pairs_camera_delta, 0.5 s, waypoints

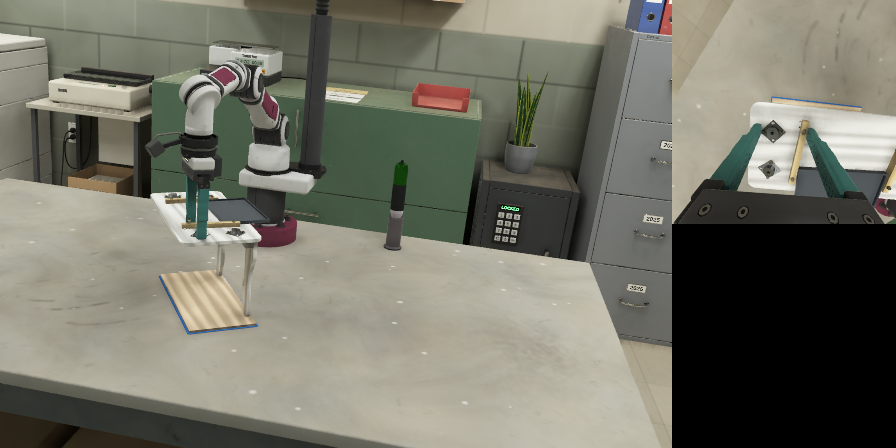R -261 3 1373, -9 94 32, -42 -33 84, 65. Camera 669, 9 -94 -32

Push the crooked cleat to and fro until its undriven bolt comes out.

position x=-2 y=+2 z=+0 rotation rx=+0.0 ry=-0.1 rz=+0.0 grip=-10
